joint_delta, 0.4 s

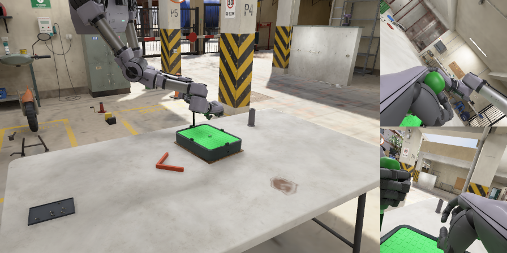R joints 26 -5 52 64 -60 -68, 560 -17 165, 0 55 -83, 64 64 43, 1, tips 15 35 108, 22 58 109, 5 44 74, -11 40 66, -27 38 60. L joints 3 0 74 98 -65 -16, 437 3 240, -18 -98 2, -98 18 -2, 0, tips 15 -22 123, 19 -28 115, 5 -43 77, -11 -39 75, -27 -36 73. Torso joints 659. Base. Camera 662 -1382 641, -15 92 -37, 99 16 -1

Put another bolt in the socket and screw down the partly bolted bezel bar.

R498500506498499504501t500500500i499500500m500500500r500500499l500500500 L498499507494502505500t503483497i499516486m500501496r500499491l500499486 T498 B500500500
